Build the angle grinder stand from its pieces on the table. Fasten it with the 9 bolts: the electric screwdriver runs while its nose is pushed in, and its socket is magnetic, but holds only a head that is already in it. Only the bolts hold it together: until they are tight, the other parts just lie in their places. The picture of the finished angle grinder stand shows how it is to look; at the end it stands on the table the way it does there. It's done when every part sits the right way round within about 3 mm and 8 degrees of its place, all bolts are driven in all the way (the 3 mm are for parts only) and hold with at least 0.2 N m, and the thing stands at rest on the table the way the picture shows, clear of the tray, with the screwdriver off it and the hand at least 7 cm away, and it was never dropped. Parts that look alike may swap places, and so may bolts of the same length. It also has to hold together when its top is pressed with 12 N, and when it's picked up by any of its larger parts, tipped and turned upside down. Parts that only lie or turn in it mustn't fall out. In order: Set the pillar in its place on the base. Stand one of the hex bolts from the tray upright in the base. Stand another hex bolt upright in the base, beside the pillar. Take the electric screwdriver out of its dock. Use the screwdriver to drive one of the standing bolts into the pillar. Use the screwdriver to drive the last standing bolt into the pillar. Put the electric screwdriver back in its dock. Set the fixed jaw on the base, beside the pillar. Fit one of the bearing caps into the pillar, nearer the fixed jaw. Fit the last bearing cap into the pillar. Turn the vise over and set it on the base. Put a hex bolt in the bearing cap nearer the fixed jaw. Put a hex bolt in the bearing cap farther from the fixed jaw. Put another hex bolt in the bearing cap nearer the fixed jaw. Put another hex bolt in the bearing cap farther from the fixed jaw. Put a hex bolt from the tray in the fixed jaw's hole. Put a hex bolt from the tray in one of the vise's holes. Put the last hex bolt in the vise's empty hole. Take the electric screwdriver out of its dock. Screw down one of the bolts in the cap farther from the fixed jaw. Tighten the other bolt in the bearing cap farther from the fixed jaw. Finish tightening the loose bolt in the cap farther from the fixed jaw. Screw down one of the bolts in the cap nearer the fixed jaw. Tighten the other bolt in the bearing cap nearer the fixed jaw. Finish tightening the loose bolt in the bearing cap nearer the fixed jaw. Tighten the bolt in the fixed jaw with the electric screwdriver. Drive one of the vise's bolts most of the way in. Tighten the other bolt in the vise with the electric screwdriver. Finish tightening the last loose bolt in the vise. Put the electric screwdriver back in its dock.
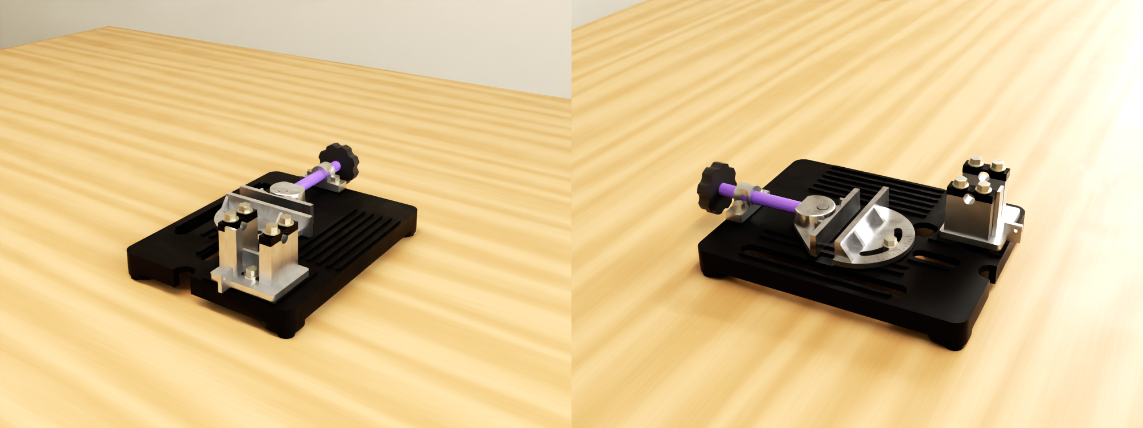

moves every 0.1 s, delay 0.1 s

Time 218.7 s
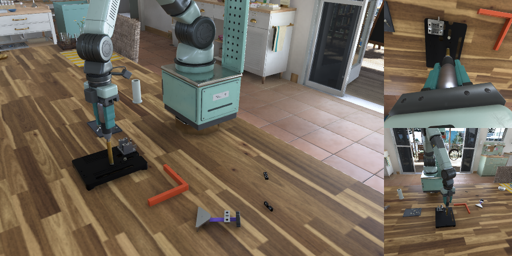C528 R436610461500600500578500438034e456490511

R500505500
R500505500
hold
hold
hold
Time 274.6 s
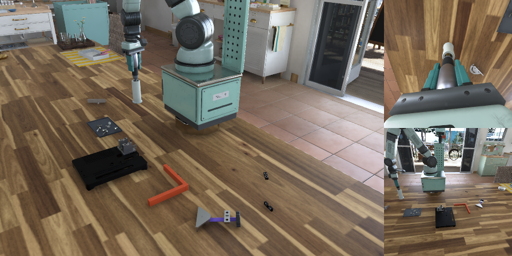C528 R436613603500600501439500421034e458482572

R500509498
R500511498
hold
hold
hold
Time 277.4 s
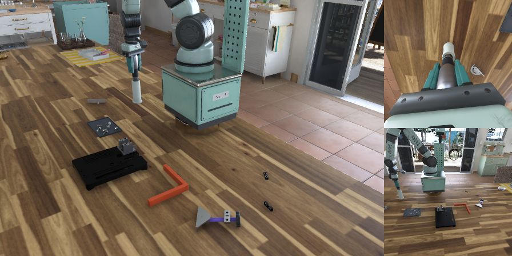C528 R436614603500600502439501421034e457482572

hold
hold
R500512498498500500522
hold
hold
R500511498
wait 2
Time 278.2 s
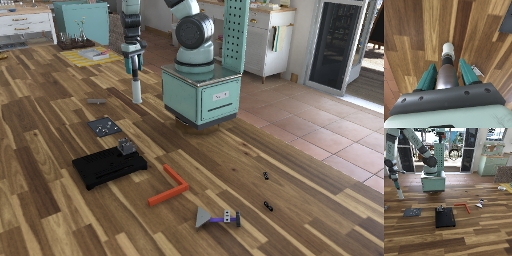C528 R436615603500600501439501421056e456483573

hold
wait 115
R502505499
R502497499
R501485499
R500470498
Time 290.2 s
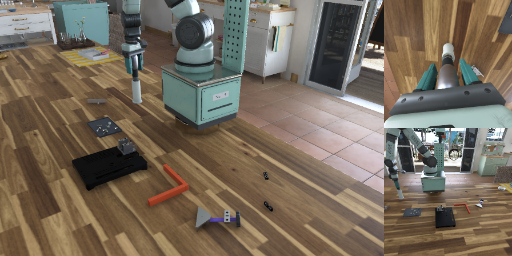C528 R436612603500600501439500421056e458481571

R500462499
R500460500
R498464501500500500503
R495470501500499500500
R488480500499496499486
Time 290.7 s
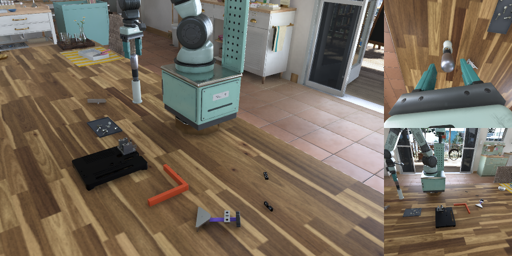C528 R435594603499600500439500420059e471473562

R479493498498493499500
R470507497497489499471
R461519497497485500500
R457528496497484500478
R457534495496484500500
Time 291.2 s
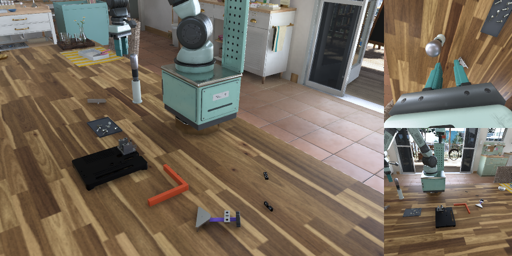C528 R419598602501600496457497410020e459480566

R459537495496485500500
R461539496497485501500
R463541496497486501500
R466542496497488501500
R468544496497489501503
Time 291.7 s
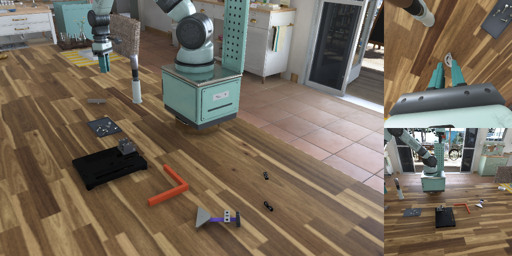C528 R401616600503600490480491402020e443493572

R471542497498490501500
R477536498498492501500
R484525499499495501497
R490514500499497501500
R496505500
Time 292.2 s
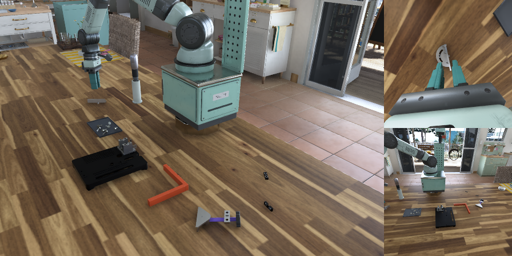C528 R388635599503599487494487401019e430513579

hold
hold
hold
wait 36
R500505499
R500512498
